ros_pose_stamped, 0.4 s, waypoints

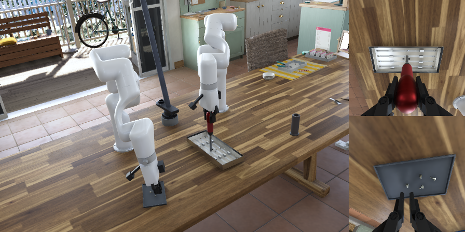R 523 -398 52, 8 13 -99, -82 57 0, 10. L 409 -18 206, 0 -1 -100, -100 7 0, 35. Camera 1476 -857 920, -76 46 -46, 55 83 -8
right_pose: {position: {x: 0.5225, y: -0.3981, z: 0.0519}, orientation: {x: -0.462, y: 0.884, z: 0.037, w: 0.066}}
right_gripper: {position: 0.0102}
left_pose: {position: {x: 0.4094, y: -0.0177, z: 0.2063}, orientation: {x: 0.683, y: -0.730, z: 0.004, w: 0.002}}
left_gripper: {position: 0.0346}

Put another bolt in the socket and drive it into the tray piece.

right_pose: {position: {x: 0.5217, y: -0.3959, z: 0.0330}, orientation: {x: -0.493, y: 0.867, z: 0.038, w: 0.066}}
left_pose: {position: {x: 0.3818, y: -0.0157, z: 0.2064}, orientation: {x: 0.682, y: -0.728, z: 0.050, w: -0.040}}
left_gripper: {position: 0.0000}
